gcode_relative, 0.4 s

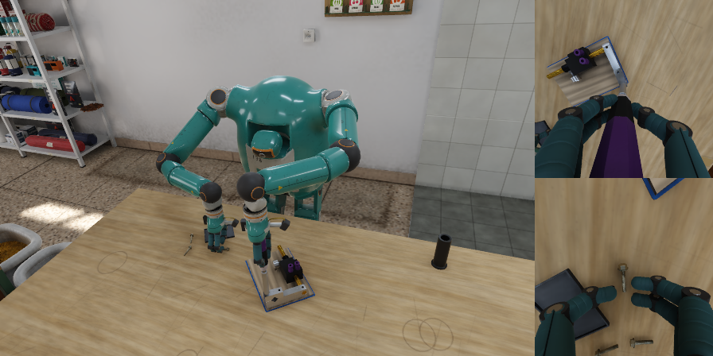R 413 -100 18, 4 1 -100, 99 17 4, 17, tips 0 -17 130, 12 17 131, -12 16 131. L 591 162 207, 0 2 -100, 97 25 0, 16, tips 0 16 145, 12 -16 146, -12 -19 146. Base. Camera 1220 502 906, -77 -37 -53, -38 92 -9

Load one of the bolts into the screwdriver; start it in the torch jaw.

T1 G91 G1 X0.0 Y0.0 Z0.0 A0.0 B0.0 C0.0 S17.5
T2 G91 G1 X0.4 Y0.9 Z9.2 A0.0 B0.0 C0.0 S1.2
